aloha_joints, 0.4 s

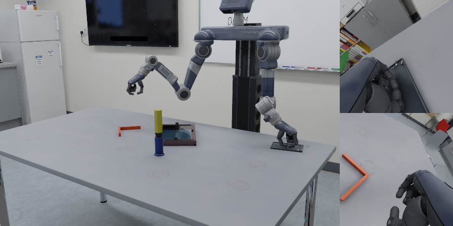R joints 59 30 -20 105 12 -96 2, 422 -489 188, 0 0 -100, 82 -57 -1, 8, tips 17 30 107, 18 63 108, 7 43 74, -10 40 66, -21 39 60. L joints 59 2 -41 95 -39 -91 82, 336 430 1, -1 7 -100, 22 -97 -7, 0, tips 18 -38 106, 19 -53 107, 6 -44 68, -10 -41 61, -21 -40 55. Torso joints 586. Base. Camera 1988 941 602, -78 -58 -24, -59 80 -2
[1.032, 0.033, -0.713, 1.662, -0.686, -1.595, 1.428, 0.00, 0.018, -0.038, 0.106, 0.019, -0.053, 0.107, 0.006, -0.044, 0.068, -0.010, -0.041, 0.061, -0.021, -0.040, 0.055, 1.037, 0.527, -0.352, 1.833, 0.209, -1.676, 0.035, 0.09, 0.017, 0.030, 0.107, 0.018, 0.063, 0.108, 0.007, 0.043, 0.074, -0.010, 0.040, 0.066, -0.021, 0.039, 0.060, 0.586, 0.000, 0.000, 0.000]

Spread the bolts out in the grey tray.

[0.955, 0.040, -0.763, 1.652, -0.683, -1.676, 1.525, 0.00, 0.018, -0.040, 0.105, 0.019, -0.052, 0.108, 0.006, -0.044, 0.069, -0.010, -0.041, 0.061, -0.021, -0.040, 0.055, 1.037, 0.527, -0.353, 1.833, 0.209, -1.676, 0.036, 0.09, 0.017, 0.030, 0.107, 0.018, 0.063, 0.108, 0.007, 0.043, 0.074, -0.010, 0.040, 0.066, -0.021, 0.039, 0.060, 0.586, 0.000, 0.000, 0.000]
